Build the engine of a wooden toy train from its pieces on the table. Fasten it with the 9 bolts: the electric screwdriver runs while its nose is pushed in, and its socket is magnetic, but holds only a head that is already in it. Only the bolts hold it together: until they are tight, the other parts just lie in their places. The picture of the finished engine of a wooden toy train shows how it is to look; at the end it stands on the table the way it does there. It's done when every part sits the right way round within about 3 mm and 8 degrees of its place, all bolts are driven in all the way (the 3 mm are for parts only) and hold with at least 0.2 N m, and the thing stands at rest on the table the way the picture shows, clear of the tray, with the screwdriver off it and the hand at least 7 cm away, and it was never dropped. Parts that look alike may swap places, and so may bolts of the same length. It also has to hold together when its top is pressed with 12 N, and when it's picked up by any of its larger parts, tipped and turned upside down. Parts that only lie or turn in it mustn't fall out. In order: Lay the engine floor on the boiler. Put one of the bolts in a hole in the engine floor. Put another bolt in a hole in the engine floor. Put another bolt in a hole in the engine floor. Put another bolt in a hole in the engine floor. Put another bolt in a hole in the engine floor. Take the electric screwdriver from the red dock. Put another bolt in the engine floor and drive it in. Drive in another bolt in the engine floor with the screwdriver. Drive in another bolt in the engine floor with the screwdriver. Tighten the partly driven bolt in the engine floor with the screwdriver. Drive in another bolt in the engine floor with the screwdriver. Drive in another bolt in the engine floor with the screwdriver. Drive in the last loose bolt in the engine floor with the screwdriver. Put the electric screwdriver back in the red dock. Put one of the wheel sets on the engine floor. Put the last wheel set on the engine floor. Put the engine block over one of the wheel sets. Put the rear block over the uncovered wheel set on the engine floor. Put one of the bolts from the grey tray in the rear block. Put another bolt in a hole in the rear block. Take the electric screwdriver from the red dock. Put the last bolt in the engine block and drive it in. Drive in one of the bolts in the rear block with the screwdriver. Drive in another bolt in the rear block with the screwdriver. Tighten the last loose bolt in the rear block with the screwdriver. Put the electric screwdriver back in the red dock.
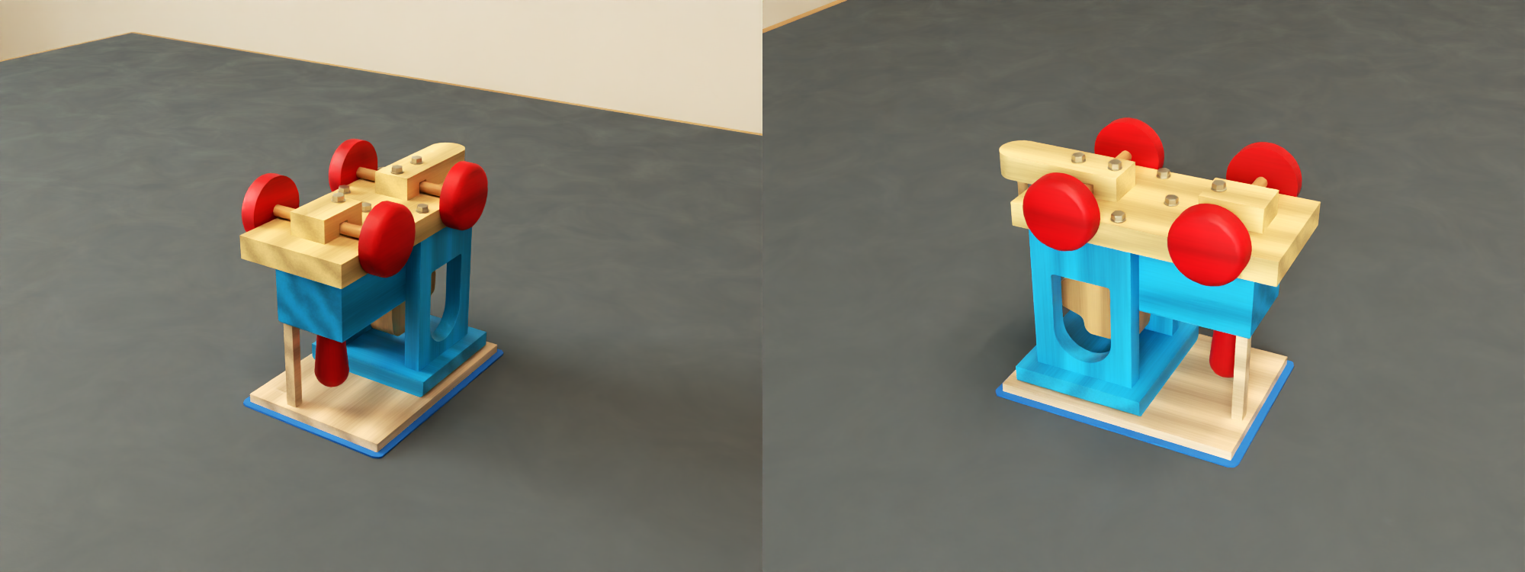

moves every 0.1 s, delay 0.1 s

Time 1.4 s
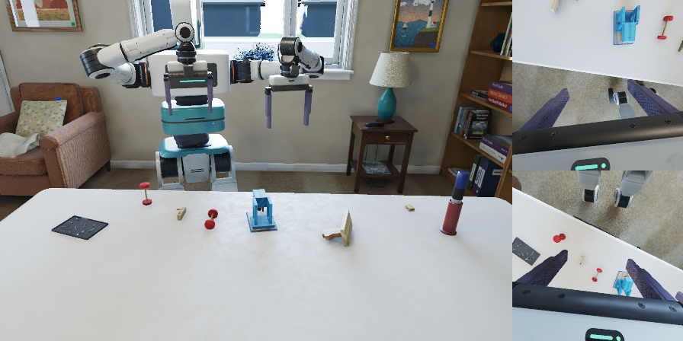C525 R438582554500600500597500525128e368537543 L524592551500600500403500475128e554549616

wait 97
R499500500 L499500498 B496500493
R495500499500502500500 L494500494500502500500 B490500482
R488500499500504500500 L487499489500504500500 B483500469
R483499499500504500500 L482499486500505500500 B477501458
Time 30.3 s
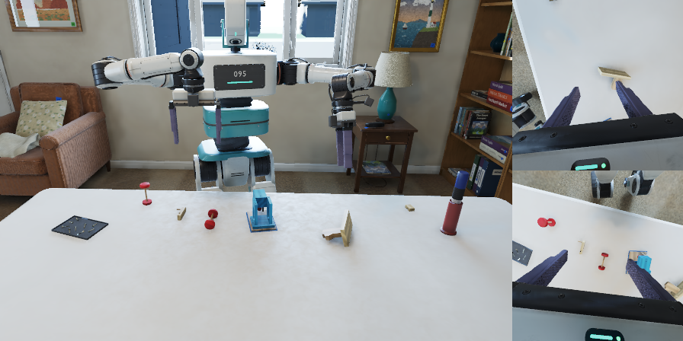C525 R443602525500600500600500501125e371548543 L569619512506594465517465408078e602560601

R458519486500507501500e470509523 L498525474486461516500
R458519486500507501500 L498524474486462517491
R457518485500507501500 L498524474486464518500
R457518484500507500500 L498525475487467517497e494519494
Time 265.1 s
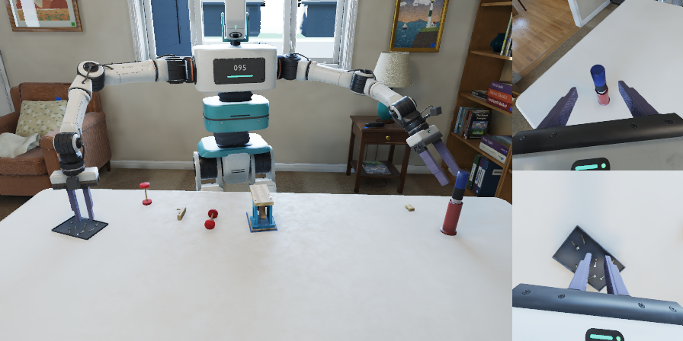C525 R354657499501600500597499523028e352551562 L650618496549571449427501432089e603563604

Le501504500
Re502496498
hold
hold
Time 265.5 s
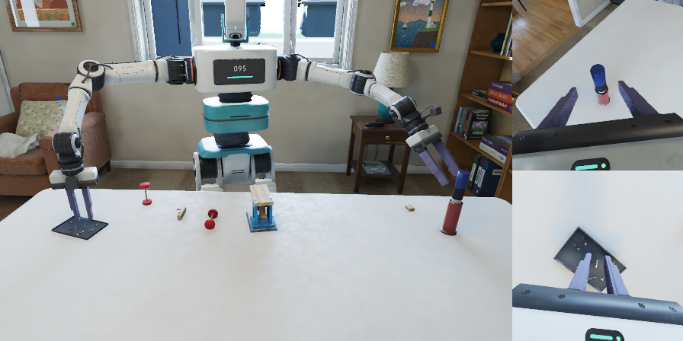C525 R353657499501600501597499523028e352549562 L650618496549571449427501432089e603563604

hold
hold
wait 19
R500501500500501501497
R500501500500501501507e502496497
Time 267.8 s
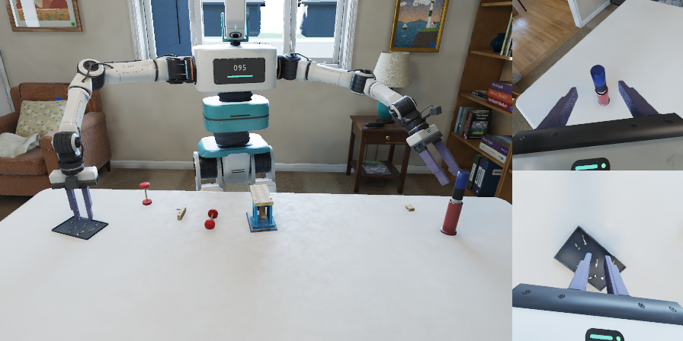C525 R353657499501600501597499523028e352549562 L650618496549571449427501432089e603563604

R500502500500499500490
R500505501
R500507501500499500488
R500506500
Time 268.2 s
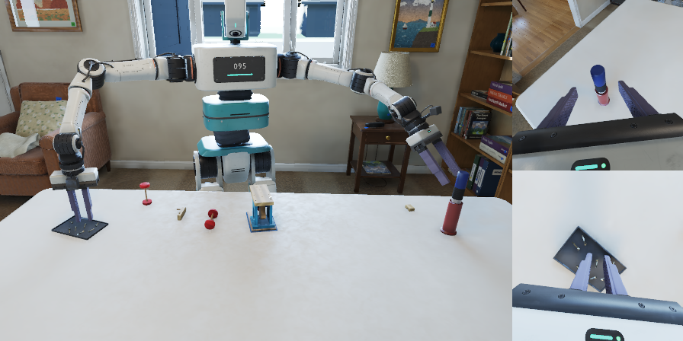C525 R353659500500600501597500523022e353549561 L649618496549571449427501432089e602562604

R499506500e499506501
R499506500
R499506500
R501503499
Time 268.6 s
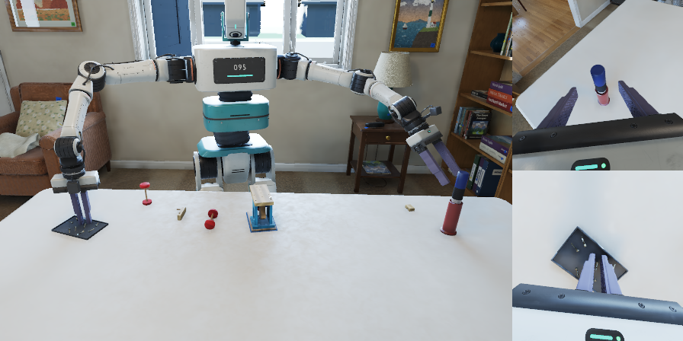C525 R353662500500600501597500524013e353551560 L650618496549571449427501432089e603563604

R501502500e498504502
hold
hold
hold
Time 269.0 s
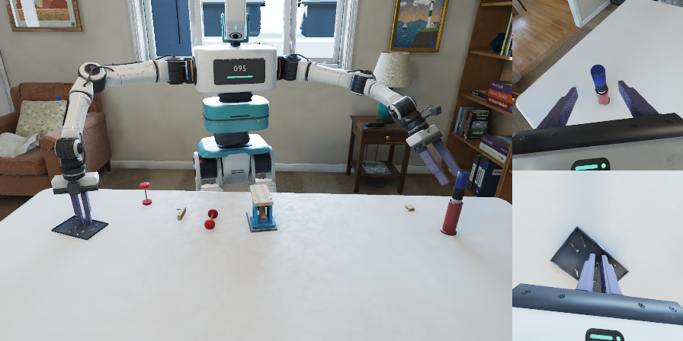C525 R353662499500600501597500524013e353552561 L650618496549571449427501432089e603564604

hold
R500502500500500500487
hold
hold
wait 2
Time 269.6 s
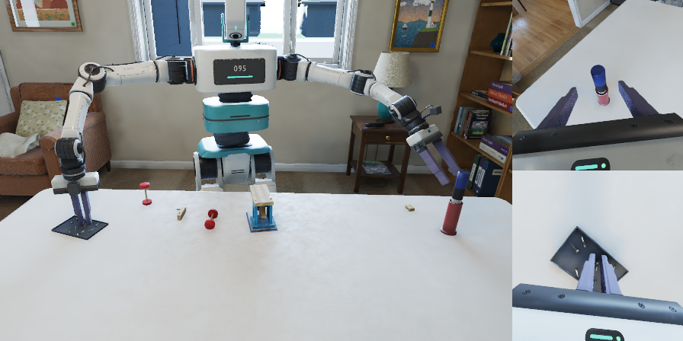C525 R354662499500600501597499524006e353552561 L650618496549571449427501432089e603564604

hold
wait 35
R499500500
R499496501
R501488500499499500500
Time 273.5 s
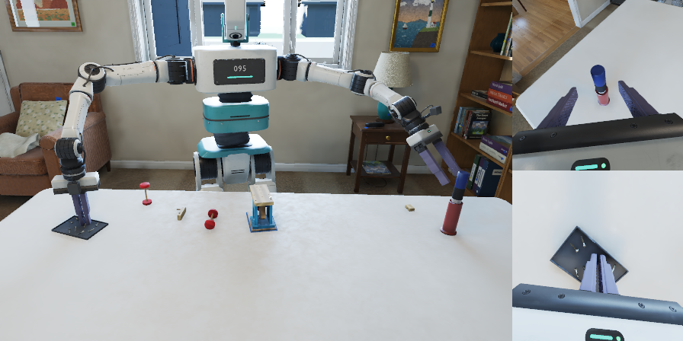C525 R353662500500600501597500524006e352552561 L649618496549571449427501432089e603564604

R504479499499497499500
R513476499497492497500
R523477499493484494500e484503527
R533481497488476493500
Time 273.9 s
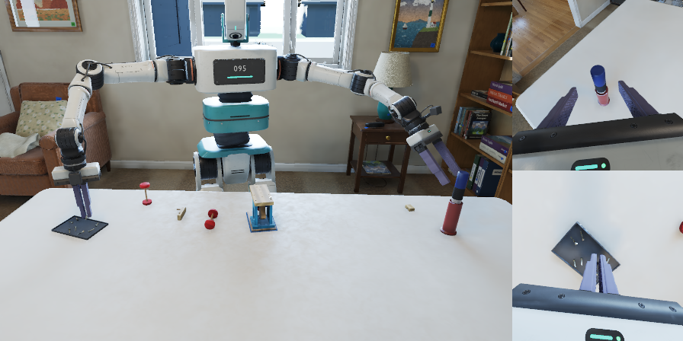C525 R359652499505600495593497537006e348551569 L650618496549571449427501432089e603564604

R541486495483470492500
R546489494481466493500
R547490494480464496500e494502517
R548491494480463499500
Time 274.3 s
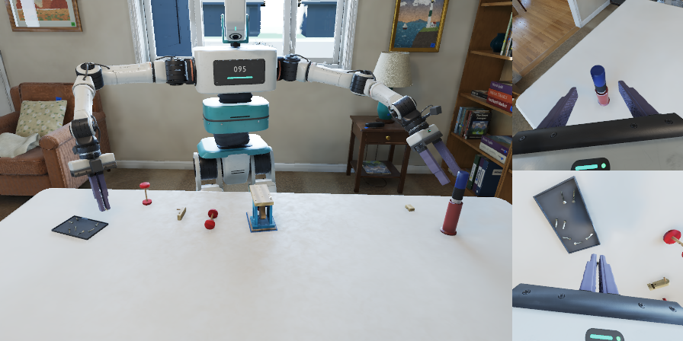C525 R378647497521594475564506577006e343554580 L650618496549571449427501432089e603564604

R549491495479463501500
R549490496479463503500
R549489496478463505500
R549491496477464506500
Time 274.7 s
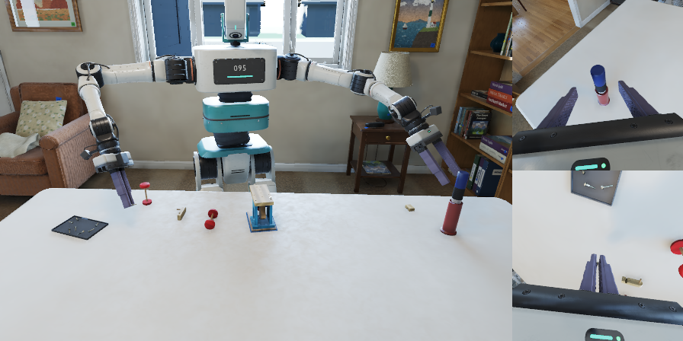C525 R400642494536585462512536592006e343554580 L650618496549571449427501432089e603563604

R549491496476464507500
R549491497476465507500
R549491499475466507500
R549490499474466508500
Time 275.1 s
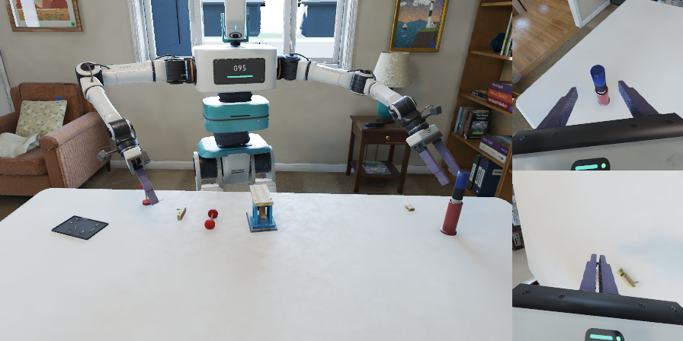C525 R421638493550574455462565566006e345553574 L650618496549571449427501432089e603563604

R549488499473467508500e508504483
R550487499472468508500 Le500499499
R549487499471469508500e512506480
R549487499470470507500 Le499498499
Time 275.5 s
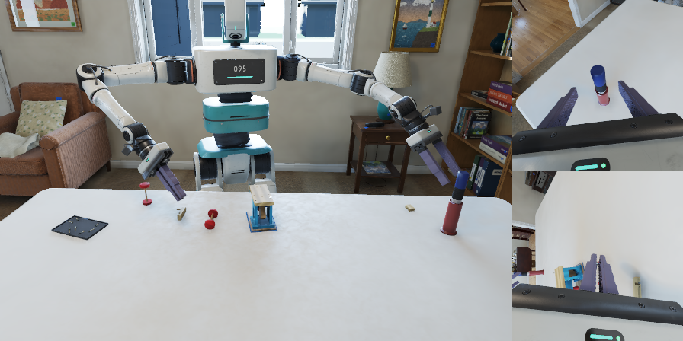C525 R443632492564562454434574507006e350554565 L650618496549571449427501432089e603564604

R550488499469471506500e515510478
R551486499468473505500 Le499496499
R550489500467475504500
R550487499465477502500
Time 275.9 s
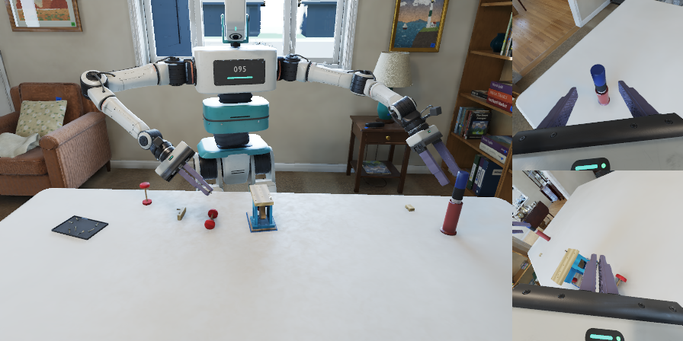C525 R466627492579545458438557446006e357560556 L650618496549571449427501432089e603563604

R550489500465479501500
R549488499465482500500
R548488499466485499500
R539494499471489498500
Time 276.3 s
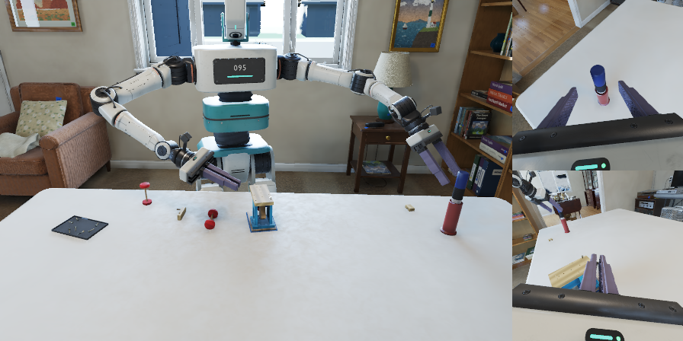C525 R488622493590524464459517410006e367574550 L650618496549571449427501432089e603563604

R527502500479493498500
R515506500488497498500
R506507500495499499500
R501506500
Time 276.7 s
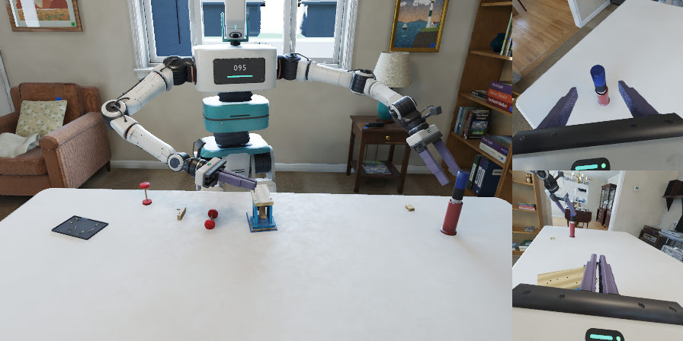C525 R496623493593514466466498406006e374583549 L650618496549571449427501432089e603563604

R500503500
hold
hold
hold
R500500500
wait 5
R501501502
